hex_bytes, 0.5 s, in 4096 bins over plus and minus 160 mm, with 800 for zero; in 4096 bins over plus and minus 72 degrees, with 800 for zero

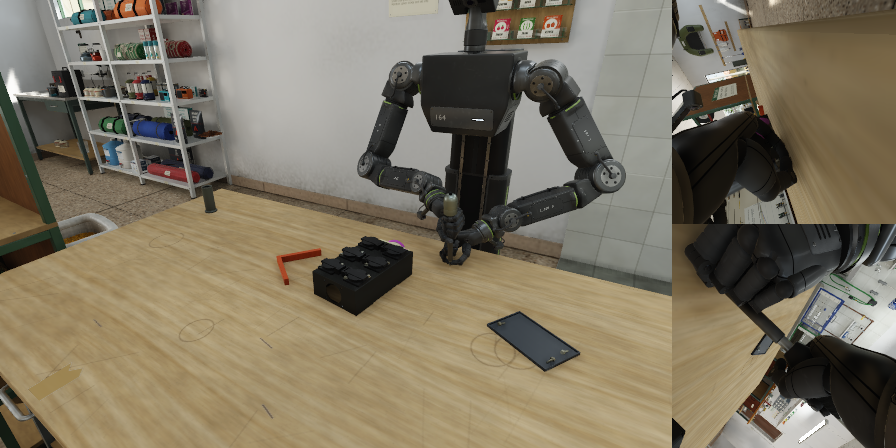R 252 464 887, -42 30 -85, 91 15 -39, 0, tips 30 53 86, 17 30 59, 5 26 62, -7 23 59, -18 23 58. L 285 572 943, -49 53 -69, 82 0 -58, 0, tips 15 -33 90, 16 -45 91, 6 -38 53, -8 -36 47, -18 -35 43. Base. Camera 577, -2 42 91, 100 5 0

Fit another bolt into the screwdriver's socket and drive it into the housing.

7BE7F27EE800800800FFF800800800800800800800800800800800800800800800800800800800800800FE1800800800800800800800800800800800800800800800800800800
